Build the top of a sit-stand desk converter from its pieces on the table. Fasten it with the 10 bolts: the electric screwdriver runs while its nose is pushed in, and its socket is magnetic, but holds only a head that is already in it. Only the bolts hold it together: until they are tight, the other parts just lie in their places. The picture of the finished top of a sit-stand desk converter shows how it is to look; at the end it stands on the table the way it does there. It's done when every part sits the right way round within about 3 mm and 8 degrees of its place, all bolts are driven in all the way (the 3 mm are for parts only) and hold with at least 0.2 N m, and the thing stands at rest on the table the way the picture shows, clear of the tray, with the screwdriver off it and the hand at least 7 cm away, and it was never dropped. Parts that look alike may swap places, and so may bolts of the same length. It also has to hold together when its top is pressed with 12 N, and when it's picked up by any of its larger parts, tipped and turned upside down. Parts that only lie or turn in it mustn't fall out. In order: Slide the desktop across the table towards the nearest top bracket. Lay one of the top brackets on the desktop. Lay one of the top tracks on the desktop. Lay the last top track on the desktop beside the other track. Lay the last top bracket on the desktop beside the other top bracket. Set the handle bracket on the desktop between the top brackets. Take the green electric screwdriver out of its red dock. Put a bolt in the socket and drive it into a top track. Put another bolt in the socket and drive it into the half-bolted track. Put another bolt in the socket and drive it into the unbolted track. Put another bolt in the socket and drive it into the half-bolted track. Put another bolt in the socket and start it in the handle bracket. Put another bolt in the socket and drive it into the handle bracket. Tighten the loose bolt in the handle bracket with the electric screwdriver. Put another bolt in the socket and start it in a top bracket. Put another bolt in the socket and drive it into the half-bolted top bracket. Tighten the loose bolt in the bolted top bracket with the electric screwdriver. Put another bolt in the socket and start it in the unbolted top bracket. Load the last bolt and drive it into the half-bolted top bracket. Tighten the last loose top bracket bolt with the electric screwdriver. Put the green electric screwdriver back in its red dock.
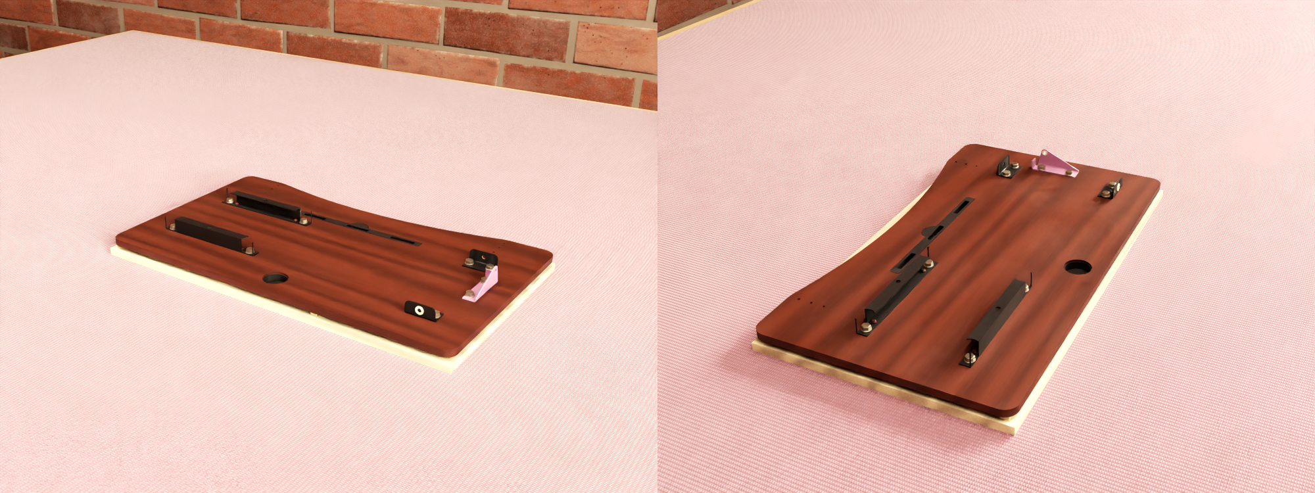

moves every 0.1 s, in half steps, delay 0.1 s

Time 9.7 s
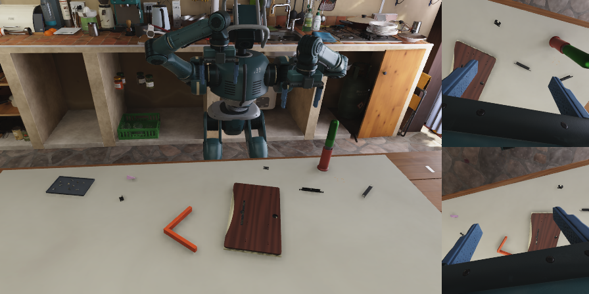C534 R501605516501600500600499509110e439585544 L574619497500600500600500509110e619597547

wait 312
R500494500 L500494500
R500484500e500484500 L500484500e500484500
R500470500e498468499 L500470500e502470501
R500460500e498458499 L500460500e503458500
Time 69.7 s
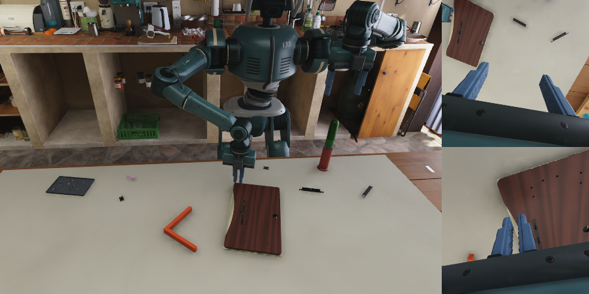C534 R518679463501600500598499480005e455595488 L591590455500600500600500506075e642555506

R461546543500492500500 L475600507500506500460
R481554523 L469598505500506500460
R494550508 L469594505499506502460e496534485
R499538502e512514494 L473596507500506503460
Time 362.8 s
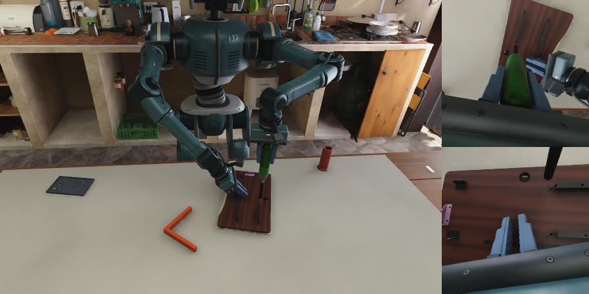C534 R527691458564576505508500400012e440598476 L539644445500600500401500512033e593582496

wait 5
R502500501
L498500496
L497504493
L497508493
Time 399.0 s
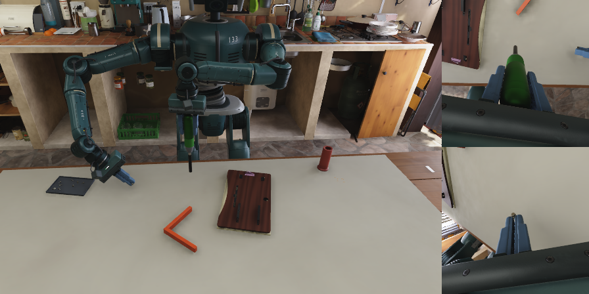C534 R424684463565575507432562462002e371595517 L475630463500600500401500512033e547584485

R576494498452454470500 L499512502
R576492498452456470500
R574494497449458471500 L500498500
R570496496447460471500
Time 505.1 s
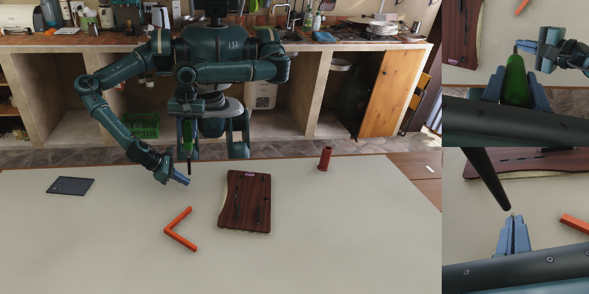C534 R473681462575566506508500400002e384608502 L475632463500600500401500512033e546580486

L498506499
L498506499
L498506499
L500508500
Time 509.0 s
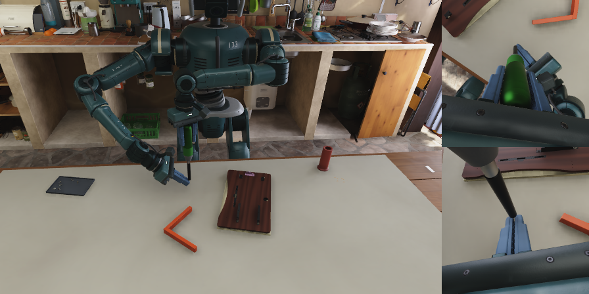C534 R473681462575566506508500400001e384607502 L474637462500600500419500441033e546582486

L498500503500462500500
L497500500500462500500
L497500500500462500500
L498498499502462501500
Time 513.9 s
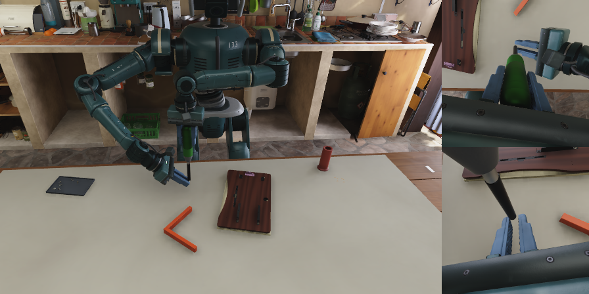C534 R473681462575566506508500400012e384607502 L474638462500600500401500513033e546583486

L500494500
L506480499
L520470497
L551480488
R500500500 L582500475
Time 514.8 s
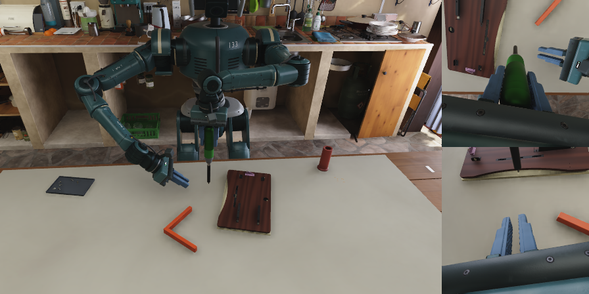C534 R473682460575566506508500400012e384608501 L495636456499600500401499513033e564582486

R574502432499500509500 L598510467
R579500429499500509500e590496437 L593514471
R578502430497500510500 L567524482
R576504432497500510500 L539532491
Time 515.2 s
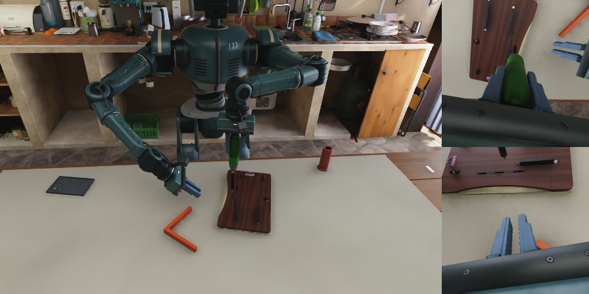C534 R489682444570571506509500400012e404609486 L518639449500600500401500512033e582583490

R574504432499500509500 L516528499
R571504433499502509500 L503512500
R552518451
R530534472499500504500
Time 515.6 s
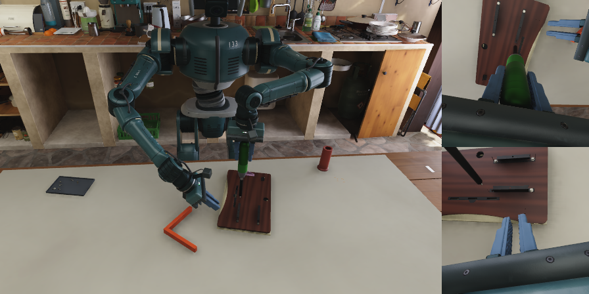C534 R502683432566575506509500400012e421610480 L521644449500600500401500513033e583585491

R510538490
R504528498 L498498499
R499518502
R500508500
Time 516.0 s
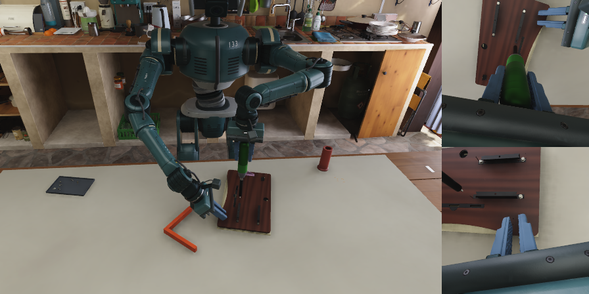C534 R507690428564576506509500400012e431615480 L521644449500600500401500513033e583585491

R500504500
hold
hold
hold
hold
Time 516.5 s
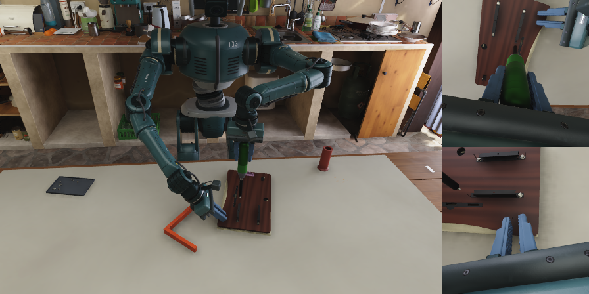C534 R506691428564576505509500400012e432616480 L521644449500600500401500513033e583585491

hold
hold
hold
hold
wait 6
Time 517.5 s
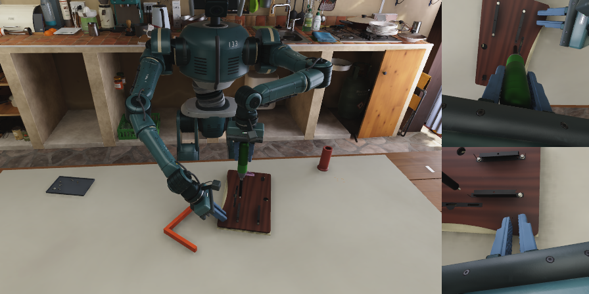C534 R506691428564576505509500400012e432616480 L521644449500600500401500513033e583585491

hold
hold
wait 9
L500500497
L499502494
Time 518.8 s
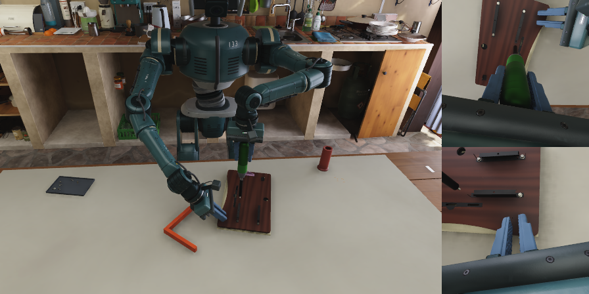C534 R506691428564576505509500400012e432616480 L521644449500600500401500513033e583585491

L499504492
L497504490498500499500
L497504493
L498506496
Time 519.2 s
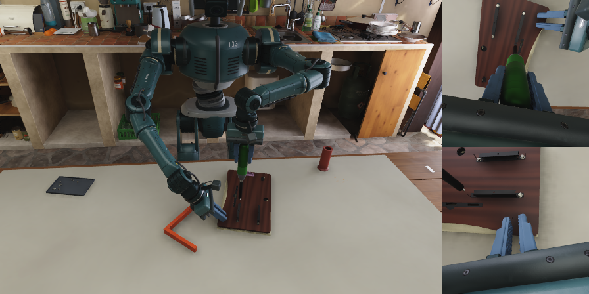C534 R506691428564576505509500400012e432616480 L521645447500600500401500513033e582586490

L500508497
L500508497
L501508498
L500508500
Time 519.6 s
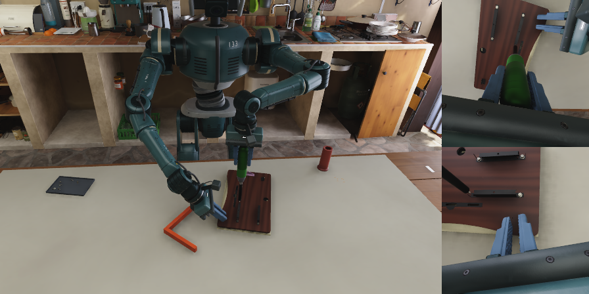C534 R506691428564576505509500400012e432616480 L520648446500600500401500513033e581587490

L502508501
L500506500
L501504498
L500504500
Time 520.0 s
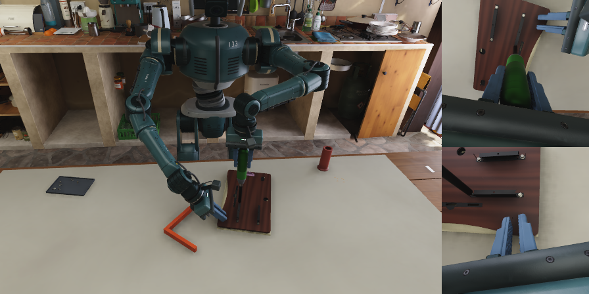C534 R506691428564576505509500400012e432616480 L520649446500600500401500513033e581588490

L500504500
L500502500
L500502500
L500504500
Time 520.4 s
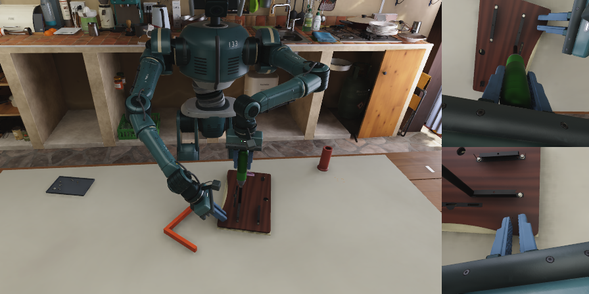C534 R506691428564576505509500400012e432616480 L520651446500600500401500513033e581588490

hold
R500500500 L500498500
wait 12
L498500499
L500502497
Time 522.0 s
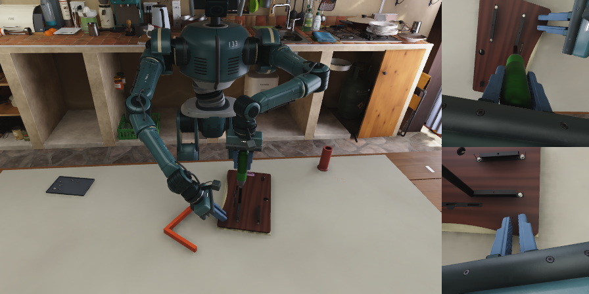C534 R506691428564576506509500400012e432616480 L520651446500600500401500513033e581589490

hold
L503502500
L503502502
L502502504
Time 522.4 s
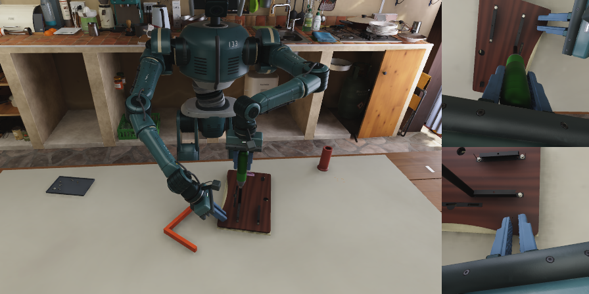C534 R506691428564576505509500400012e432616480 L520651446500600500401500513033e581589490

hold
L498502503
L496500502
L496500499
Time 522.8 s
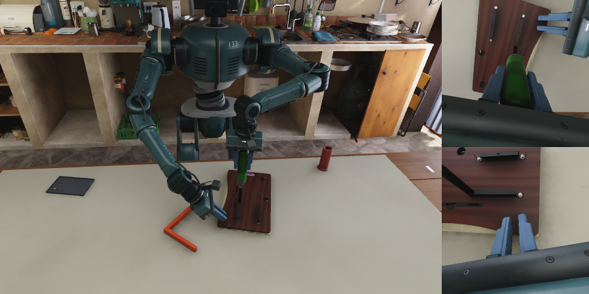C534 R506691428564576506509500400012e432616480 L520651446500600499401500513033e581589490

L498500496
L501500496
L501500498
L503500500
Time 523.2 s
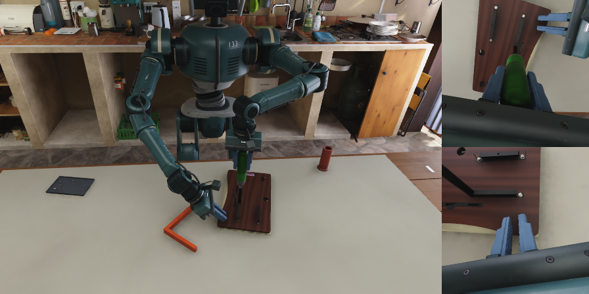C534 R507691428564576506509500400012e432616480 L520651446501600500401501513033e580589490

L503500502
hold
L500502503
L500502500
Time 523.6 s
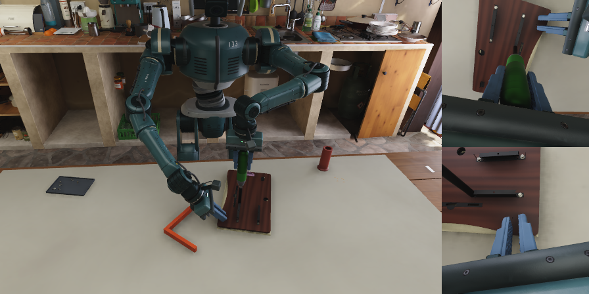C534 R506691428564576506509500400012e432616480 L520651446500600499401500513033e581589490

hold
hold
hold
hold
Le500524500
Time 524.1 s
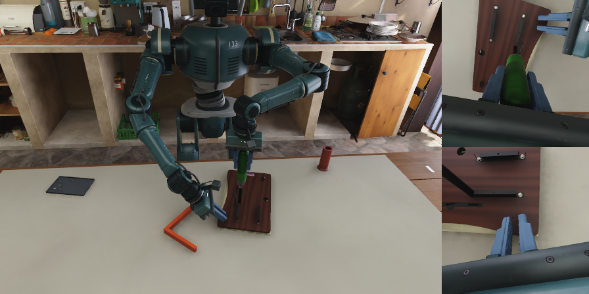C534 R506691428564576505509500400012e432616480 L520651446500600499401500513033e581589490

hold
hold
L500500500
hold
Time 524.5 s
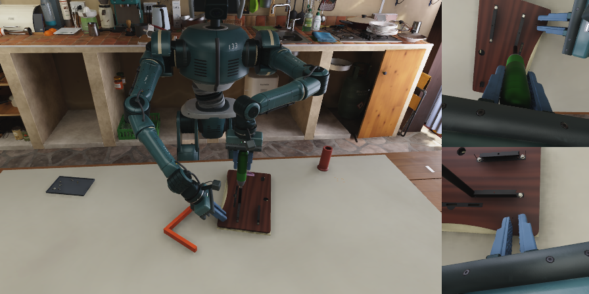C534 R507691428564576506509500400012e431617480 L520651446500600499401500513033e581592490

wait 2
L500502500
L500506500
L500508500
L500510500
hold
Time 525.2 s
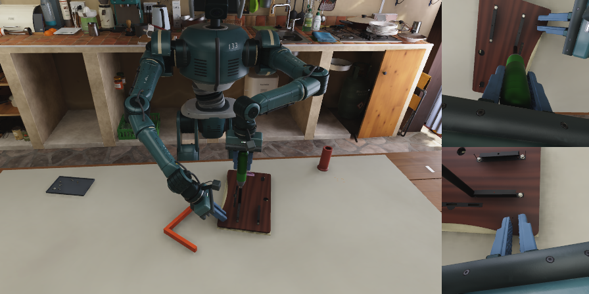C534 R506691428564576505509500400012e431617480 L520651446500600499401500513033e581592490

L500508500
L500510500
hold
L500510500
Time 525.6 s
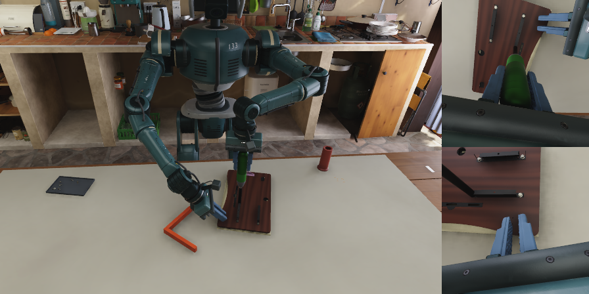C534 R506691428564576505509500400012e431617480 L520652446500600499401501513033e581592490

L500510500
hold
L500510500
hold
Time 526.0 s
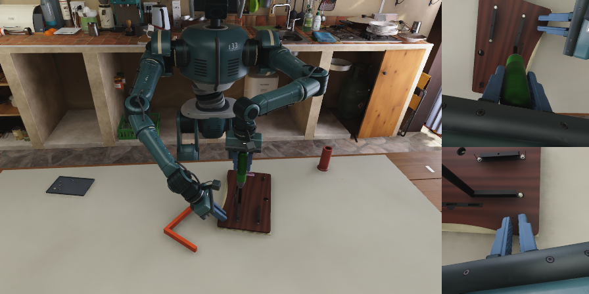C534 R506691428564576505509500400012e431617480 L520652446501600499401501513033e581592490

L500512500
hold
hold
hold
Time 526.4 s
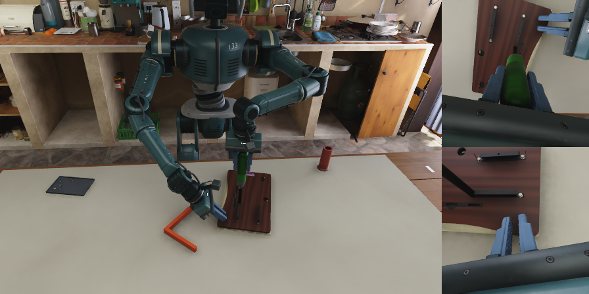C534 R506691428564576505509500400012e431617480 L520652446501600499401501513033e581592490

hold
hold
hold
L502512501
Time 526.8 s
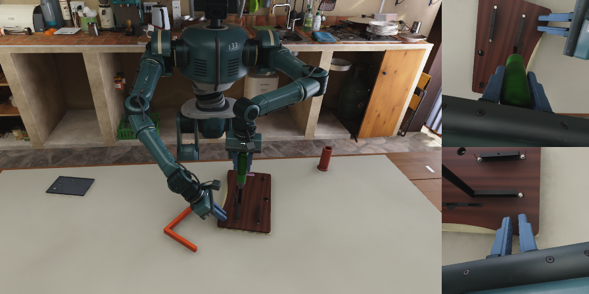C534 R506691428564576505509500400012e431617480 L520653446501600499401501513033e581592490

hold
hold
hold
L500512500
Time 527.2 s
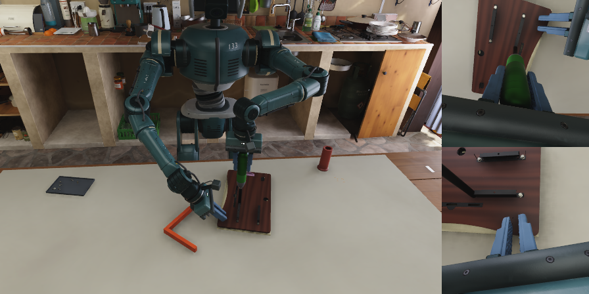C534 R506691428564576505509500400012e431617480 L520653446500600499401500513033e581593490

hold
hold
hold
hold
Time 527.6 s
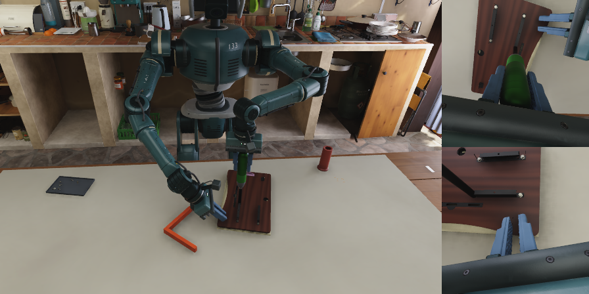C534 R506691428564576505509500400012e431617480 L520653446500600499401500512033e581593490

hold
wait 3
Le500534503
hold
hold
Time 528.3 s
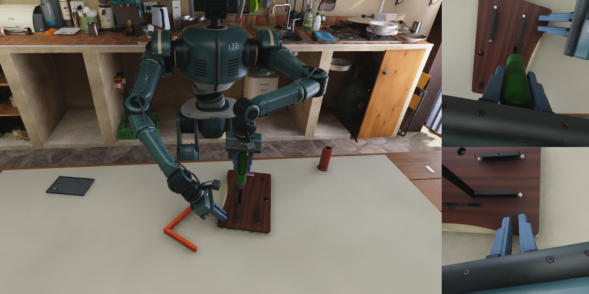C534 R506691428564576505509500400012e431617480 L520653446501600499401501513033e581595490

hold
hold
hold
hold
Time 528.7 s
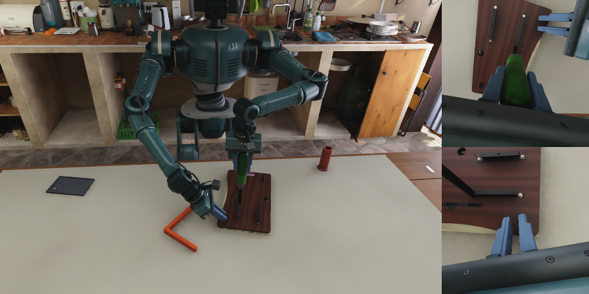C534 R506691428564576505509500400012e431617480 L520653446500600499401501513033e581596490

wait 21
R500504500 L502504501
R500506500 L502498501
R500506500 L502492501
L500488500
